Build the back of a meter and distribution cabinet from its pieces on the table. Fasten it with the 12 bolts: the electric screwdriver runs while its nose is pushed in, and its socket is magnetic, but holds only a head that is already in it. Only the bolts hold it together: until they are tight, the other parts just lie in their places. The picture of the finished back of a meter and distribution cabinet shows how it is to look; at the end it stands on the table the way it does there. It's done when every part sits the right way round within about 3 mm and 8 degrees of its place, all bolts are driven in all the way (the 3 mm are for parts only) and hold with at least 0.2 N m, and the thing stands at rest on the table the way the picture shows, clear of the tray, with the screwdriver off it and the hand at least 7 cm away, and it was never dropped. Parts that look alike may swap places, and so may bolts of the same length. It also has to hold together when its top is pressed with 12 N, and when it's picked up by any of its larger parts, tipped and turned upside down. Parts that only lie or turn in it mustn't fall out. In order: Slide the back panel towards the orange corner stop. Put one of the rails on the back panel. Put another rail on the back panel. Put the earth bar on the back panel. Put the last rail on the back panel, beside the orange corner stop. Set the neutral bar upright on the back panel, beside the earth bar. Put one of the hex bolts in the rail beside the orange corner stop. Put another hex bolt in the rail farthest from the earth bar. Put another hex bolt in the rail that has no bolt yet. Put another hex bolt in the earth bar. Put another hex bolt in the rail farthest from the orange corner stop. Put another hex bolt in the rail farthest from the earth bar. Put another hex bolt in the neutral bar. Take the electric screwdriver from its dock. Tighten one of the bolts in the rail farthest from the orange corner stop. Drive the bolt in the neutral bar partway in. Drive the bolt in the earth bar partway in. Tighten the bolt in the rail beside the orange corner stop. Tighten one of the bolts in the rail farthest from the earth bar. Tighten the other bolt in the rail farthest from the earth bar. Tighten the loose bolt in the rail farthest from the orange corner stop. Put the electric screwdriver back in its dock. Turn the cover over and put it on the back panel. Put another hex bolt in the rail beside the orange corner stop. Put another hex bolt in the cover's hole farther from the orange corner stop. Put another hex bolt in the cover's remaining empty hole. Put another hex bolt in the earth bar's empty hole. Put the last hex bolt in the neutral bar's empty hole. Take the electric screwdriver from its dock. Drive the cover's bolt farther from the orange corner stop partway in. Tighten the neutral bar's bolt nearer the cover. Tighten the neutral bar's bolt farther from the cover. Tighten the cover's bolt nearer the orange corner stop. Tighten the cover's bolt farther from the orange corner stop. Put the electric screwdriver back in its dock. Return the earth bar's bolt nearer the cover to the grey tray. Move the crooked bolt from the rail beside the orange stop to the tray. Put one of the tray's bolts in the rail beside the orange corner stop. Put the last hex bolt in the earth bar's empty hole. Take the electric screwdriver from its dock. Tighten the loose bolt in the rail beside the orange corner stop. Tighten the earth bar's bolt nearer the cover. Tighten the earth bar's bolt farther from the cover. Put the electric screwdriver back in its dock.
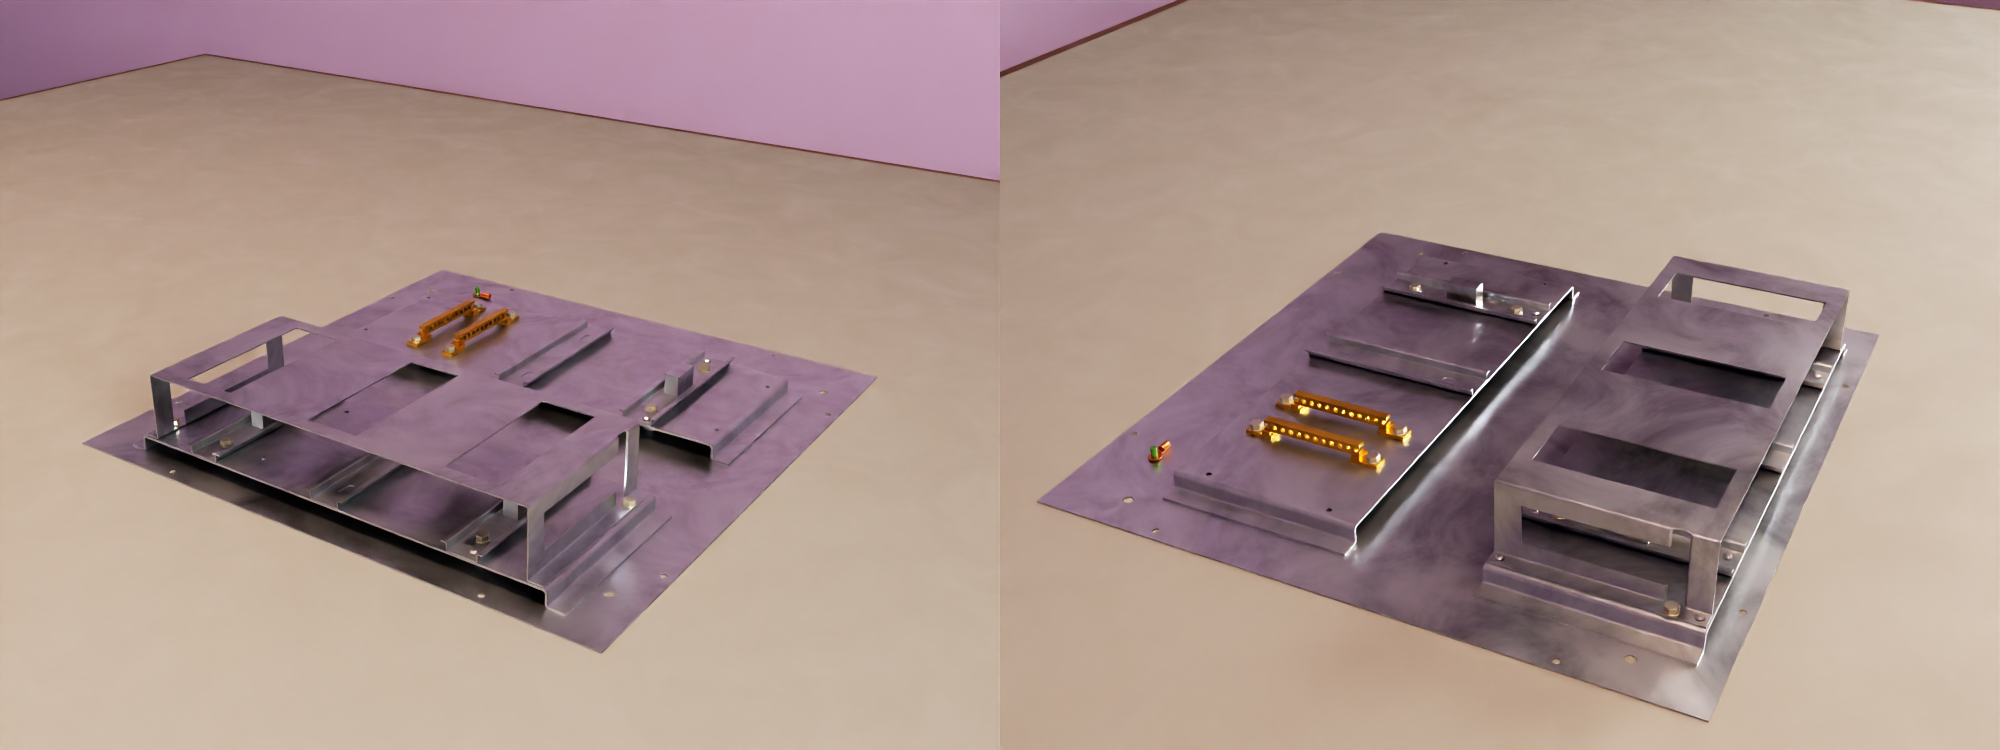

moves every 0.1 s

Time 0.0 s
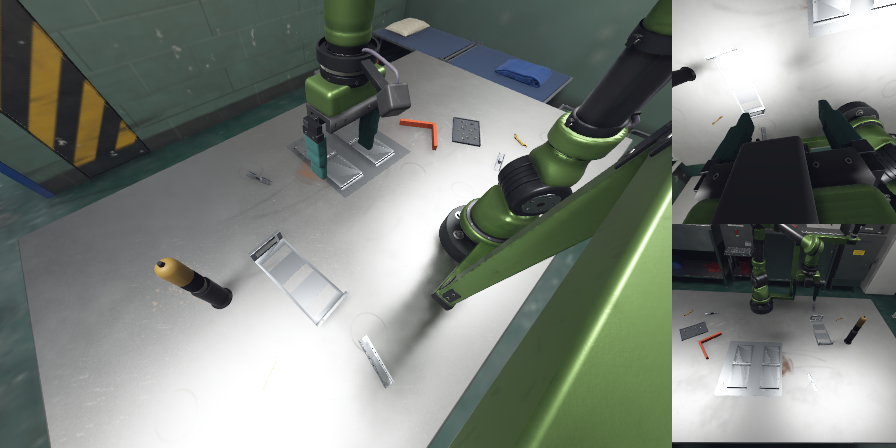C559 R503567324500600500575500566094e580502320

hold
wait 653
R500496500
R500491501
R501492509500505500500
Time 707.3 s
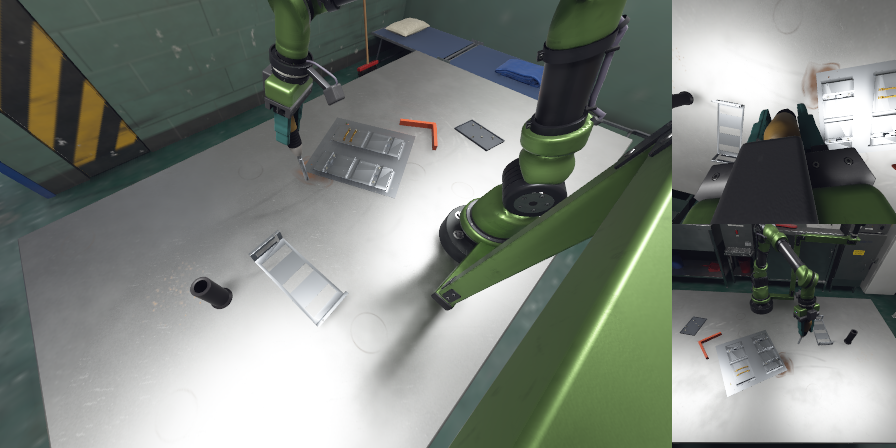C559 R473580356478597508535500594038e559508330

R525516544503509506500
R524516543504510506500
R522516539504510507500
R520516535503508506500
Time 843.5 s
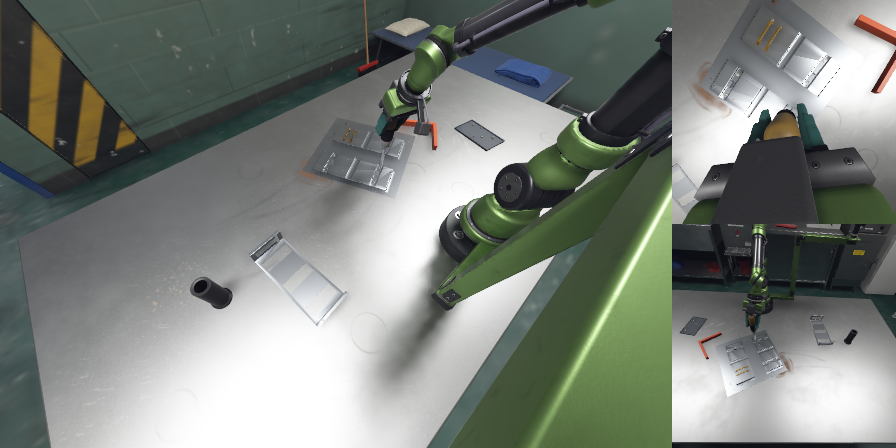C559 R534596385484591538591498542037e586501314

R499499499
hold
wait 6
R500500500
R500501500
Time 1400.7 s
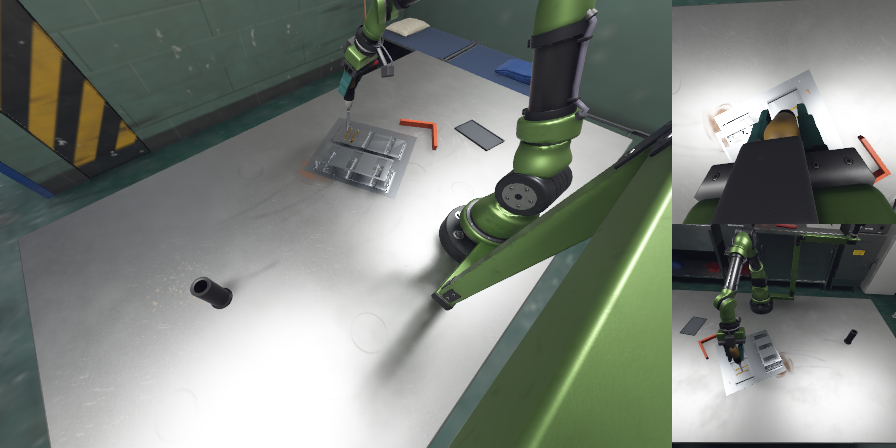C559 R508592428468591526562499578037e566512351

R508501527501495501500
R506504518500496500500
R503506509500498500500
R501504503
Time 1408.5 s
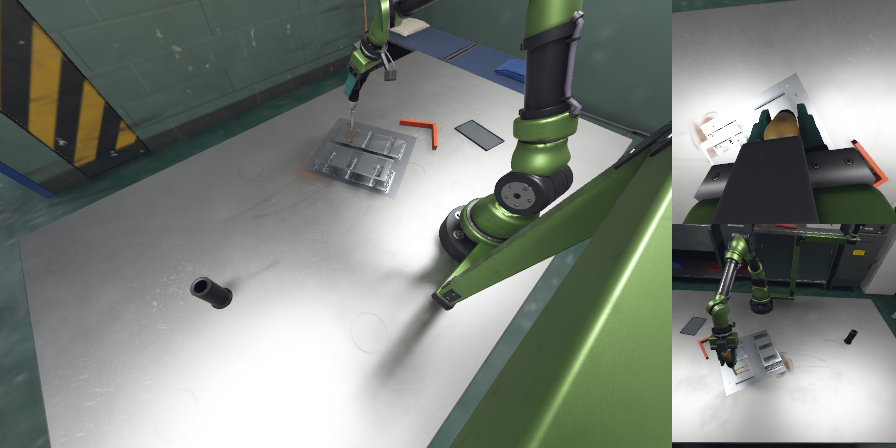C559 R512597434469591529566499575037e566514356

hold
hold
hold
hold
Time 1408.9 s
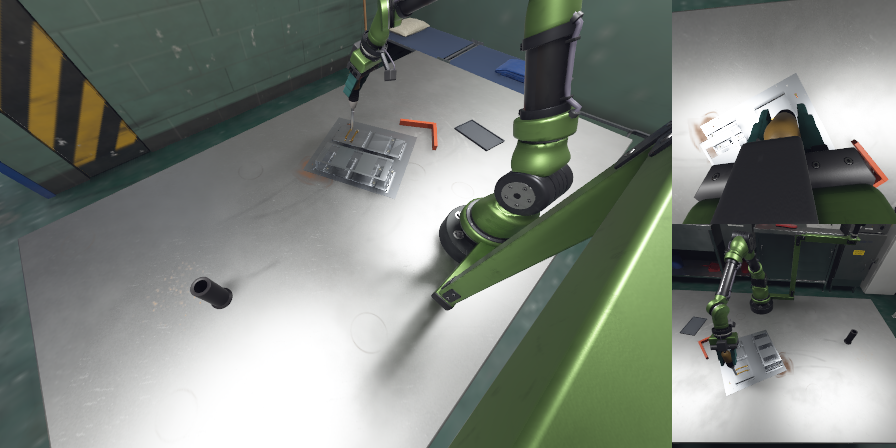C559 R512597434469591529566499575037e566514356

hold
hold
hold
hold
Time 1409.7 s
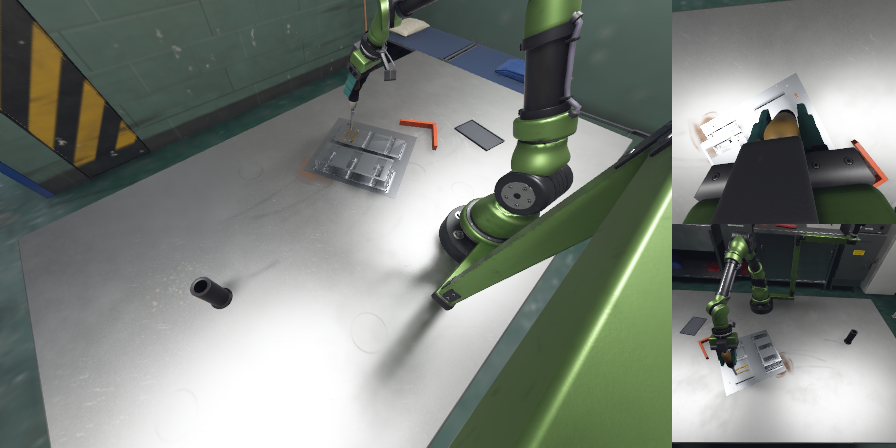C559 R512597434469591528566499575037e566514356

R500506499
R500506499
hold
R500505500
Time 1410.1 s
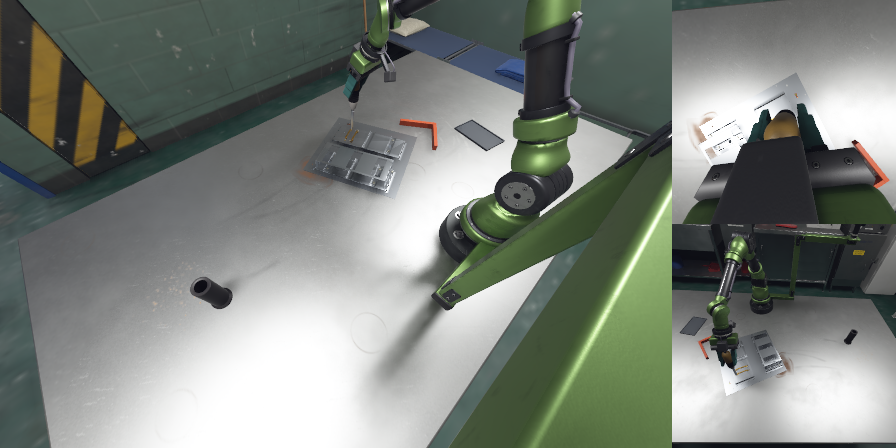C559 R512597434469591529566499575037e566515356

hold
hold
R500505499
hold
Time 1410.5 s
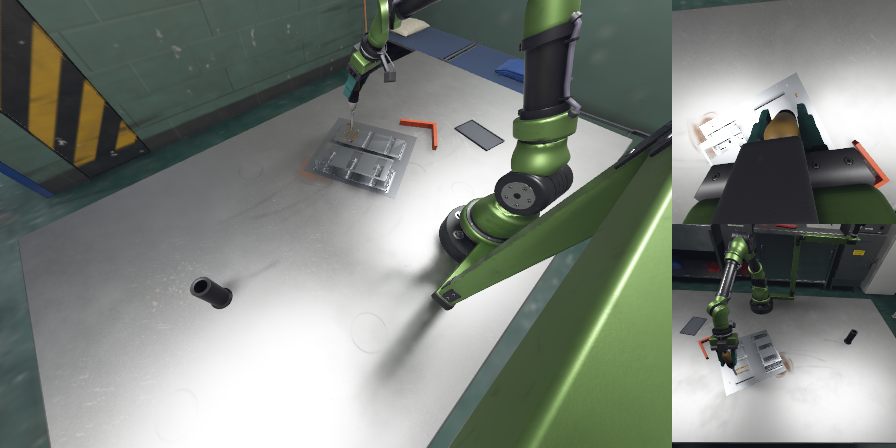C559 R512597434469591529566499575037e566515356

hold
hold
R500505500
hold
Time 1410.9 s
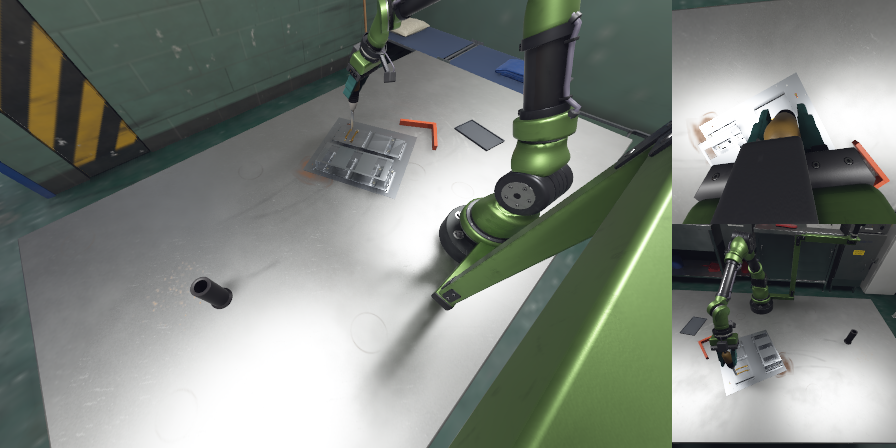C559 R512598434469591529566499575037e566515356

hold
hold
hold
hold
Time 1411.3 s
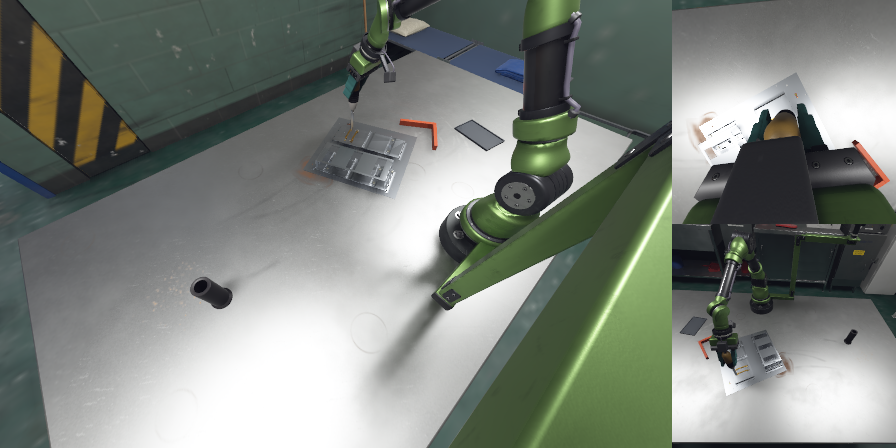C559 R512598434469591529566499575037e566515356

hold
hold
hold
hold
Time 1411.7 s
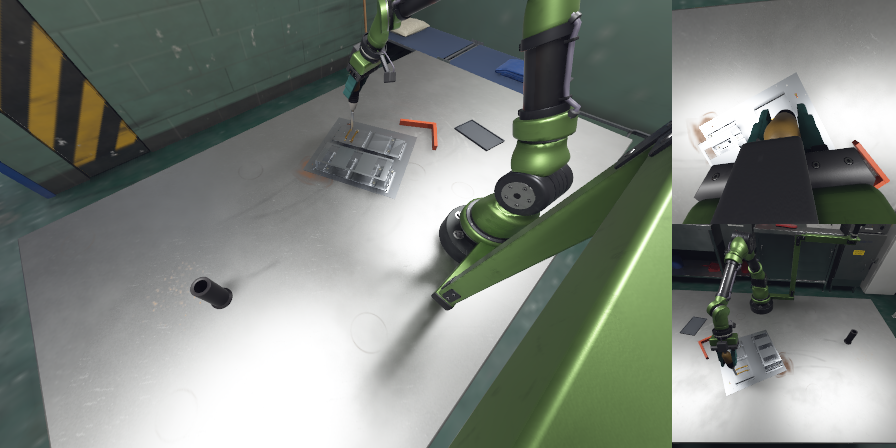C559 R512598434469591529566499575037e566515356

hold
hold
hold
hold
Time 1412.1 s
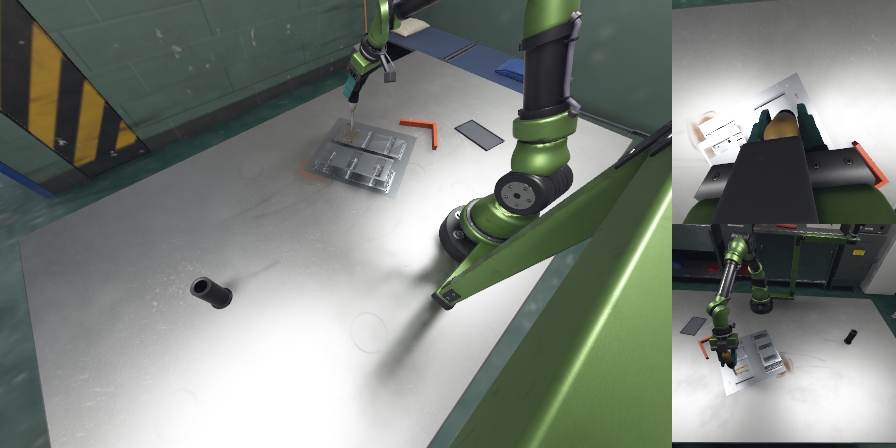C559 R512598434469591528566499575037e566515357

R501502500
R501500499
R501500499
R500500499
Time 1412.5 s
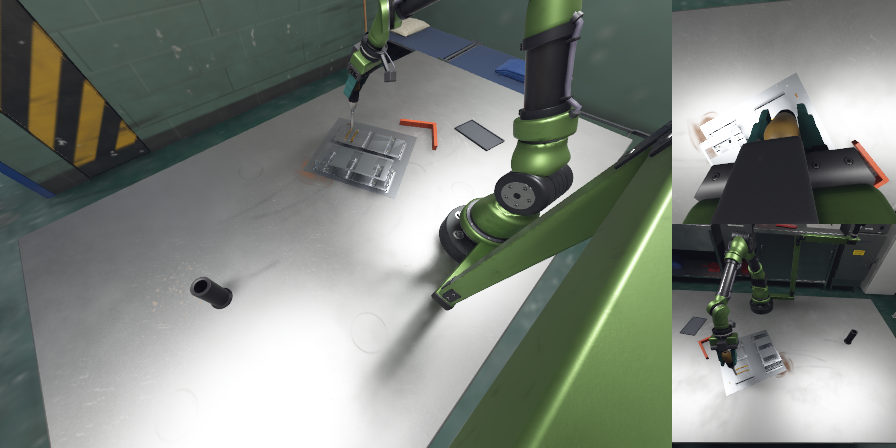C559 R512597434469591529566499575037e566514356

R500499500
hold
R500498500
R500497500
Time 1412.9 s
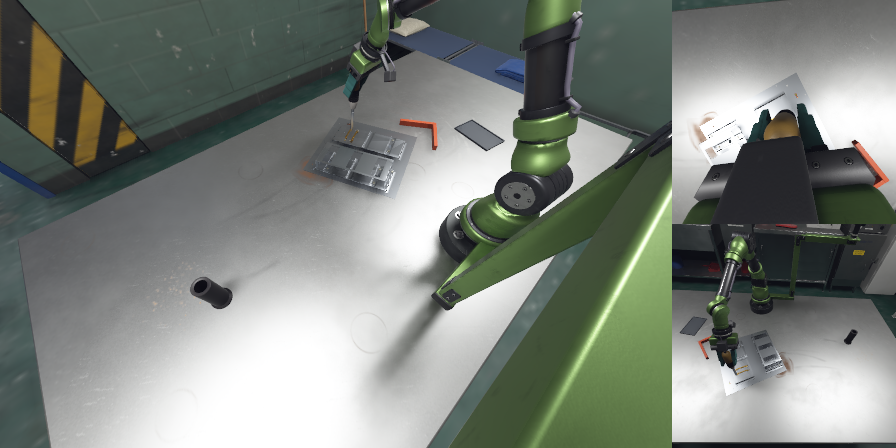C559 R512597434469591529566499575037e566514356

R500496500
R501495500
R501493499
R501492499
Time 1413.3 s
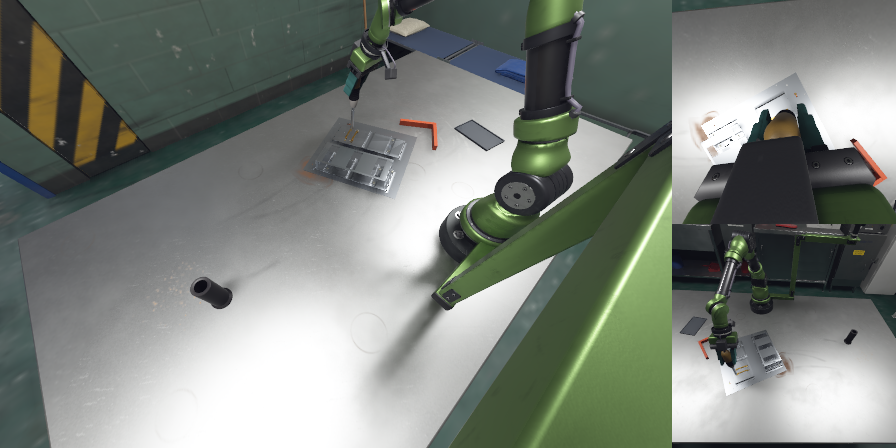C559 R512595434469591528566499575037e566514356

R500492500
R500492500
R499493500
R499496500
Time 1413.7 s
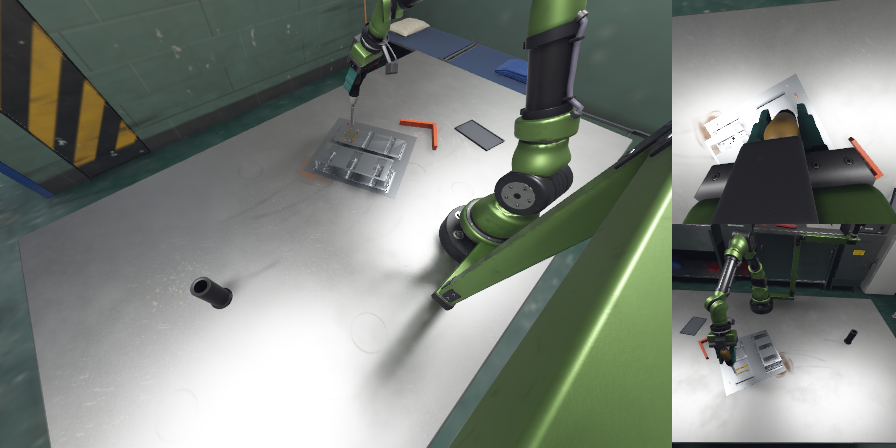C559 R512592434469591528566499575037e567514355

R500498500
hold
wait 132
R501498499
R502495497500498500500
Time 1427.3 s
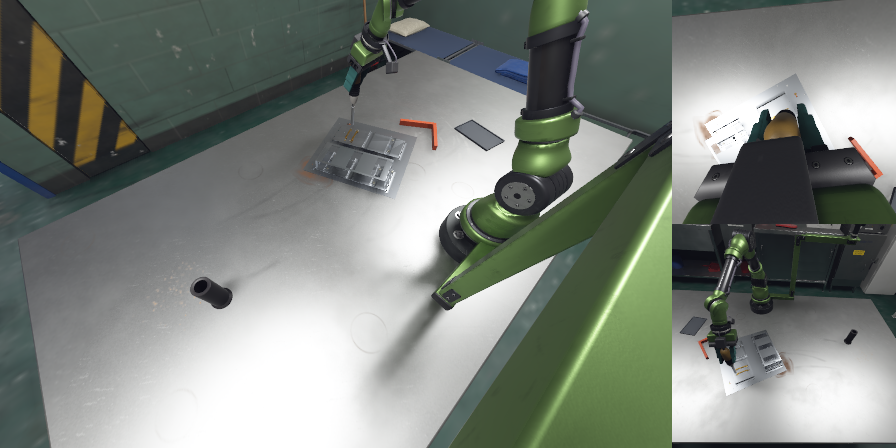C559 R512592434469591528566499575037e567513355

R505492490500494500500
R510491482500490500500
R515490473500485500500
R519487465500479500500
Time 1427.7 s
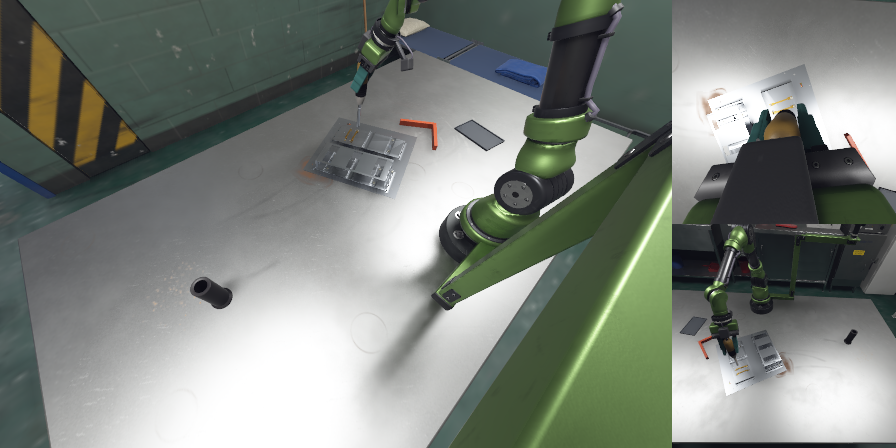C559 R517588424464591522550498587037e573509350

R522487460500475500500
R523490457500473500500
R524494455499472500500
R524496453499471499500
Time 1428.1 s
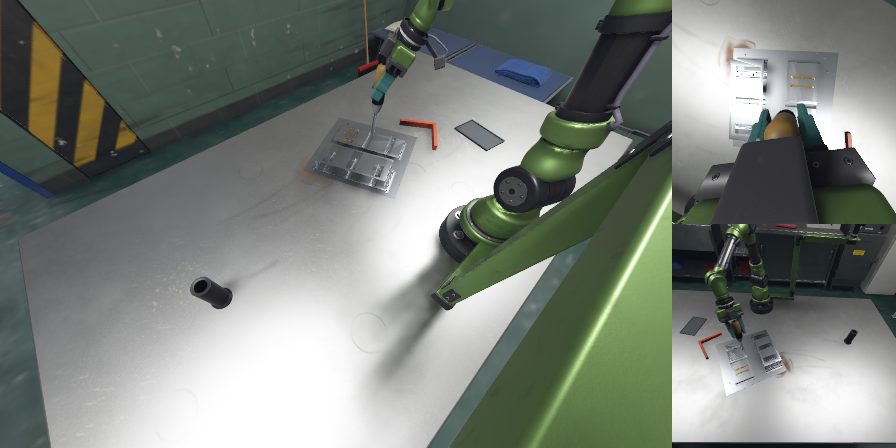C559 R528584405458591506511498599037e583504338

R524498452500471499500
R525501452499471500500
R525504454499471500500
R523507457499473500500
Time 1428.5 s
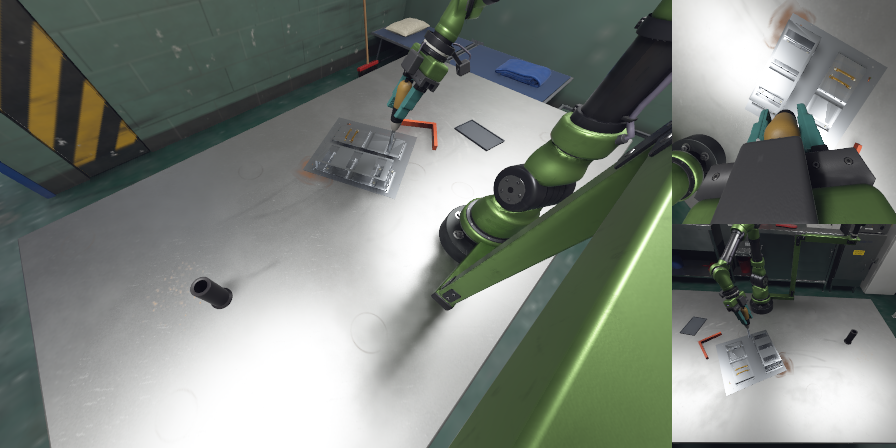C559 R538586384460591488468498595037e587501326

R519511465499478500500
R513517474499483499500
R506518484500489499500
R501516494
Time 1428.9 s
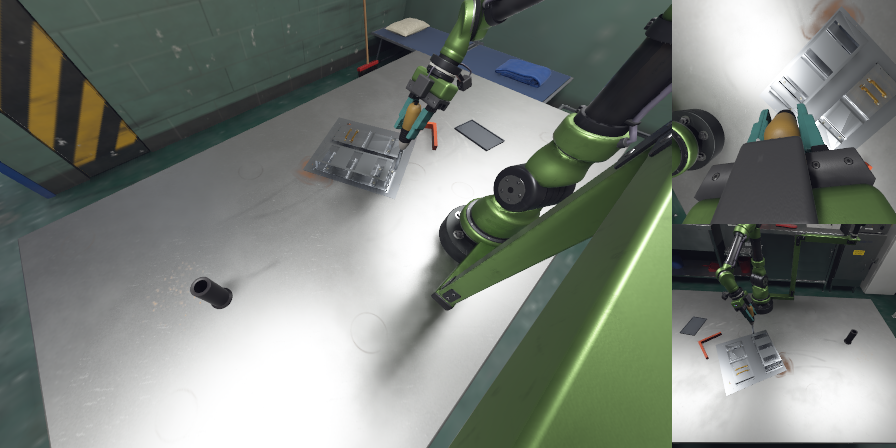C559 R543593374464591480448498585037e588501323

R499510499
hold
hold
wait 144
R502500500501500502500
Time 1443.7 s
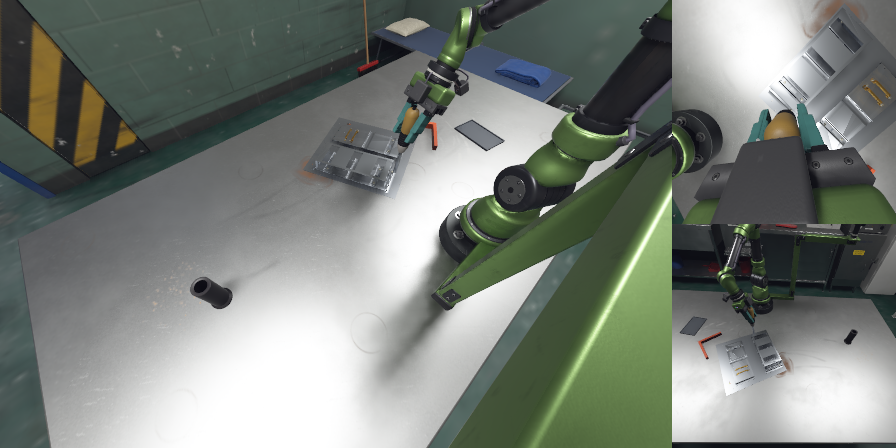C559 R543595375464591480448499585037e588501325

R505500499502501505500
R507499498503502507500
R508499498504503508500
R509500498504503508500
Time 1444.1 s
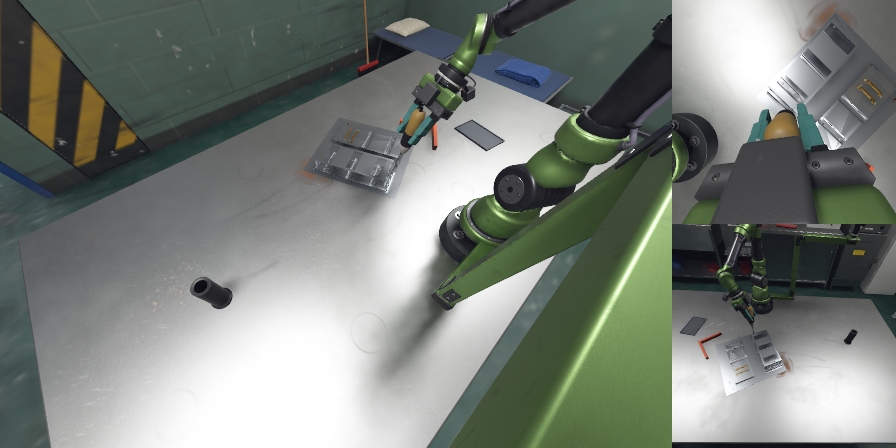C559 R545595374455588485451490587037e589501320

R509500498503502508500
R506502499502501506500
R503503500502501503500
R501502500501501501500
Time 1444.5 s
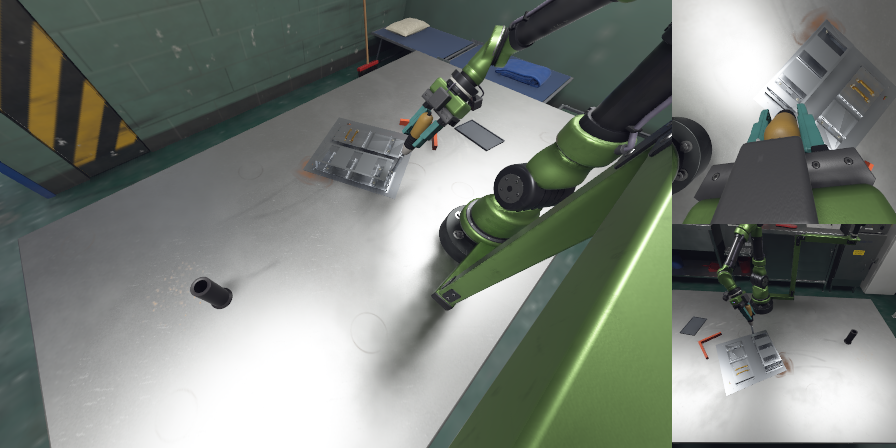C559 R548596373447584490454482587037e590501318

hold
hold
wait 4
R500500500500500501500
R499501500
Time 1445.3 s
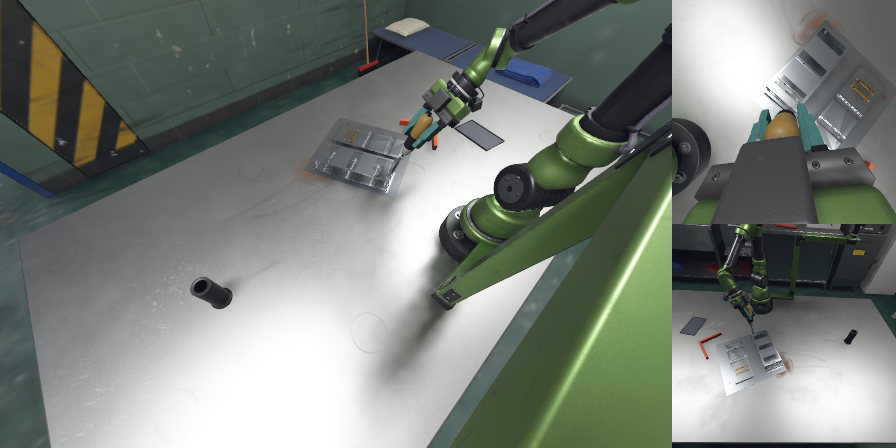C559 R548596373446583490455481587037e590501318

R499501500
R499500500
R499500500
hold
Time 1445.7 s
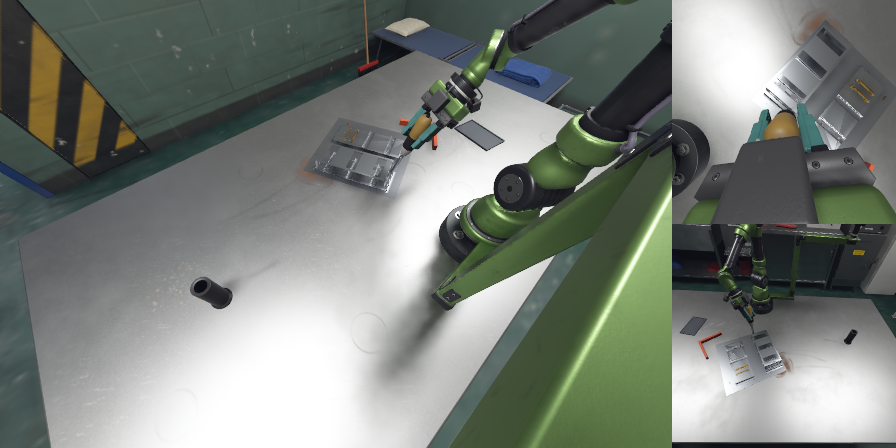C559 R547597373446583490455481587037e590501319

R500500500
hold
R501500500
hold
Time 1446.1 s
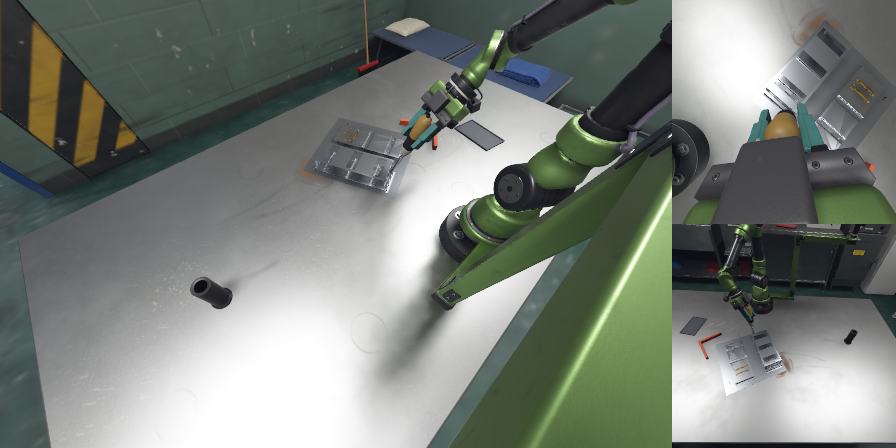C559 R548597373445583490455481587037e590501319

hold
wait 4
R500500500
hold
R498500501499500499500
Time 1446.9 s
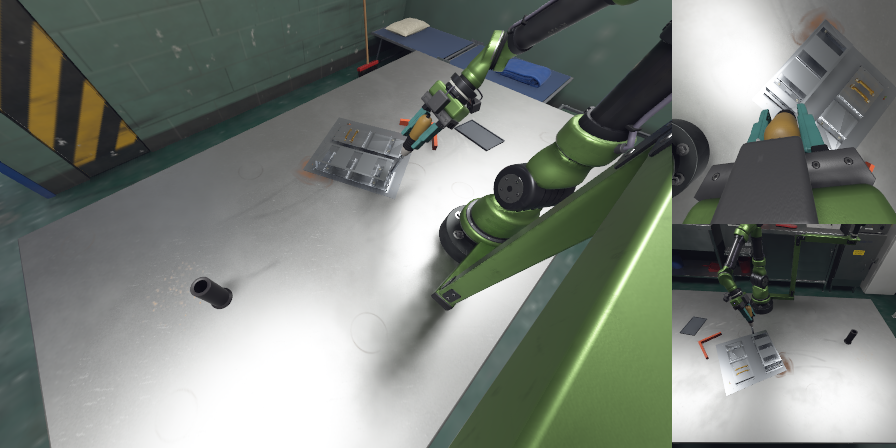C559 R548597373446583490455481587037e590501319

R495500502498500496500
R494499503498500495500
R494499503498500496500
R494500503498500496500
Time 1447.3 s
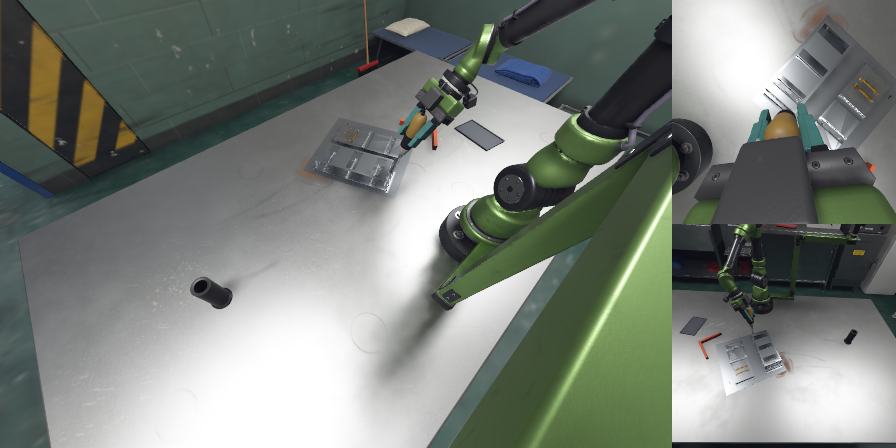C559 R545597375451586487454487588037e589501321

R494500503498500495500
R494500503498500495500
R494500503498500495500
R494501503498500495500
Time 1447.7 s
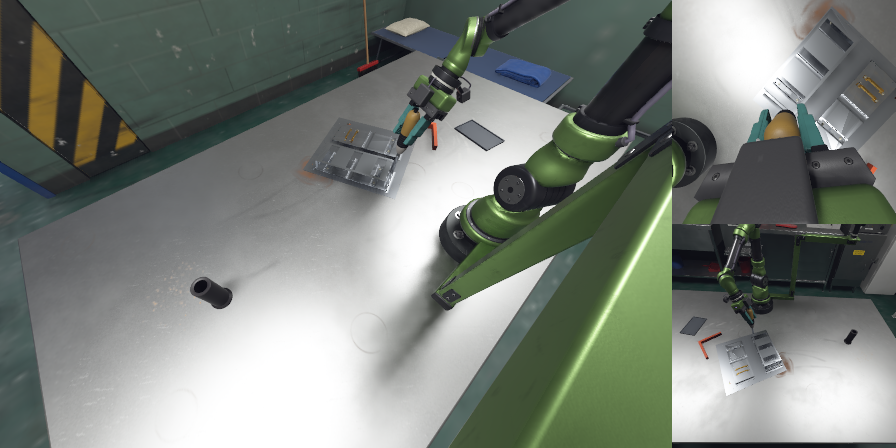C559 R543596376458589484453494588037e588501325

R494500503498500495500
R496500502498500497500
hold
hold
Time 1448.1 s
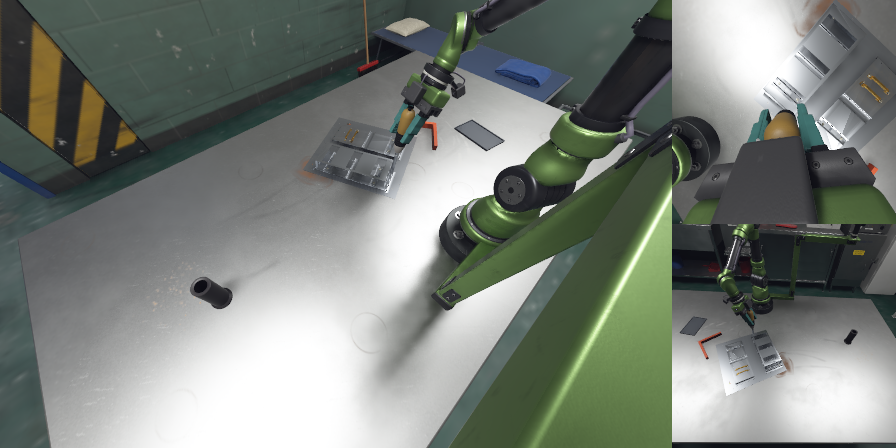C559 R541596377463591481453499588037e587501327

hold
hold
hold
hold
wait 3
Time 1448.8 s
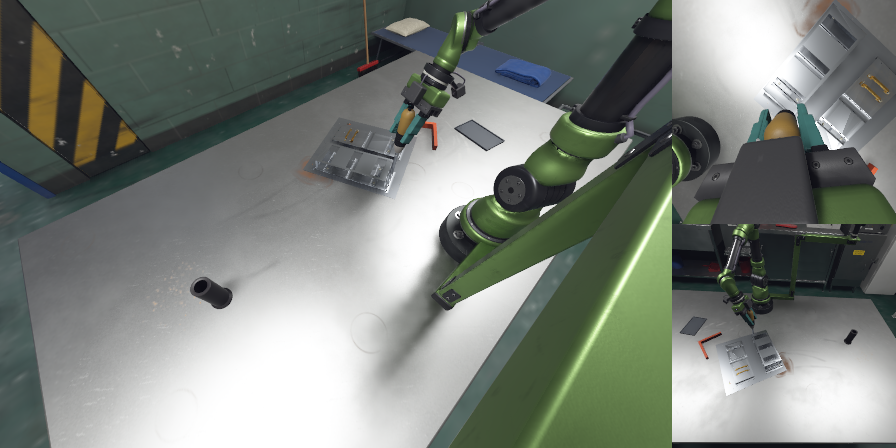C559 R541596377463591481453499588037e587501327

hold
hold
hold
hold
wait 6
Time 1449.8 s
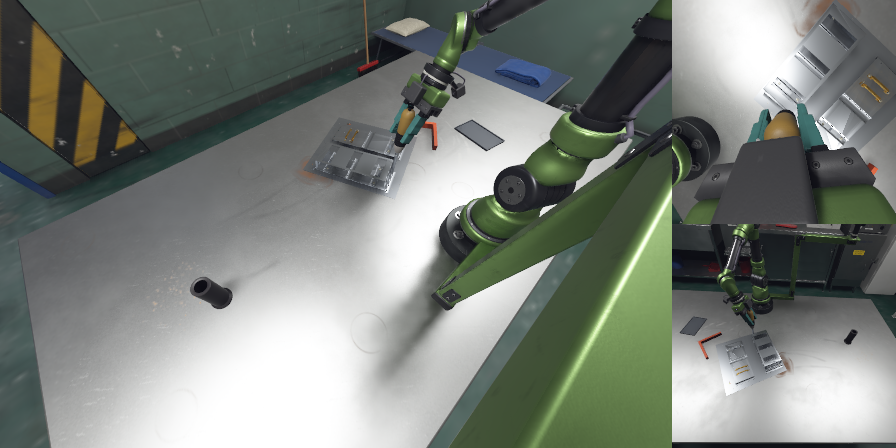C559 R541596377463591481453499588037e587501327

hold
hold
hold
hold
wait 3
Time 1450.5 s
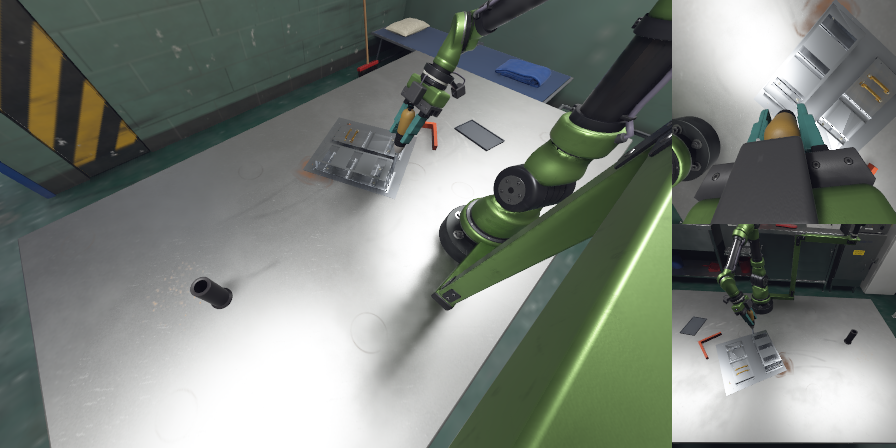C559 R541596377463591481453499588037e587501327

hold
hold
hold
hold
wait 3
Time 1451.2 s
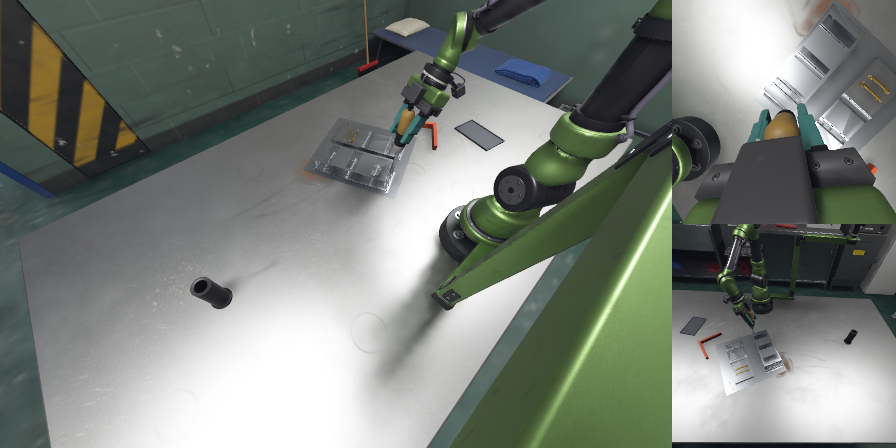C559 R541596377463591481453499588037e587501327

hold
hold
hold
hold
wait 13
